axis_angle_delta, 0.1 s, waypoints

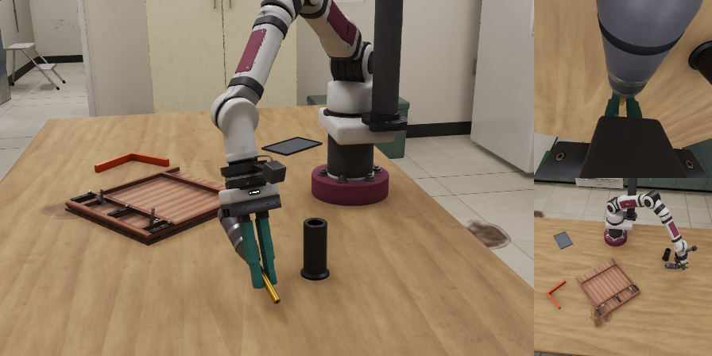R 256 461 812, -11 34 -94, -94 -34 -1, 10. Camera 360 1285 1254, -13 -94 -33, -99 14 -2

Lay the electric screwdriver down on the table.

position: 0.1 -0.1 -0.2; rotation: -0.53 -0.82 0.23 0.5; gripper: 0.0
